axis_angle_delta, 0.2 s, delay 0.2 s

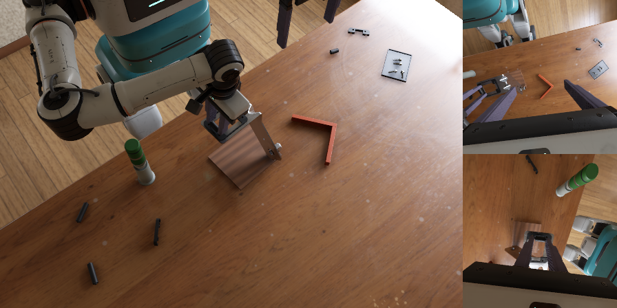R 407 -39 967, -12 -2 -99, -98 -15 12, 31. L 376 230 1097, 0 0 -100, 0 100 0, 128. Base. Camera 868 -302 1828, -38 25 -89, 55 83 0

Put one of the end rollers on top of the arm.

right position: 0.1 0.0 -0.4; rotation: 0.00 -1.00 0.03 1.8; gripper: 2.8
left position: 0.0 0.0 0.0
base: 0.0 0.0 0.0
